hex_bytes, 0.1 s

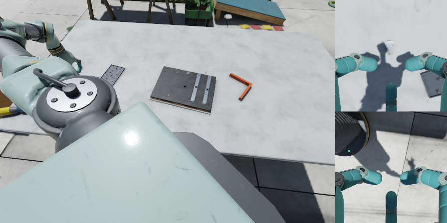R 499 355 -99, 0 100 -1, 87 0 -49, 30, tips 0 -23 133, 20 12 133, -20 12 132. L -485 566 565, 1 100 -1, 23 0 97, 44, tips 0 30 133, 26 -15 133, -26 -15 133. Base. Head 50 59. Camera 1385, 0 85 52, 100 0 0

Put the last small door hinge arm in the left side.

800800800800800800C9D8008008008008008008008008007FF7FB83D800800800B0F800800800800800800800800800800800800800800
